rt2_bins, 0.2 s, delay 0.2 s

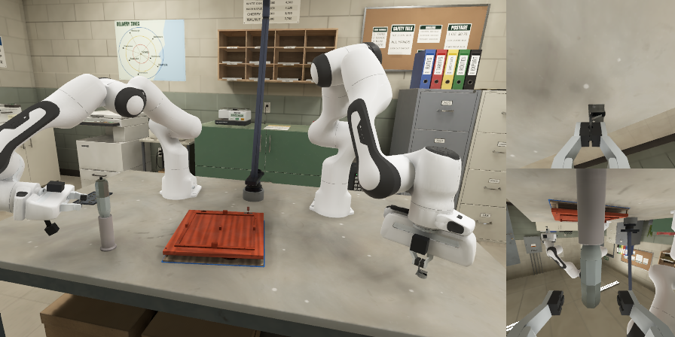R 600 -404 162, -49 85 -17, -87 -50 0, 62. L 565 547 95, 0 0 -100, 54 84 0, 2. Camera 1290 263 494, -95 -20 -25, -21 98 3

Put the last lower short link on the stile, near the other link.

0 128 128 128 128 128 128 58 127 91 135 129 127 79 255
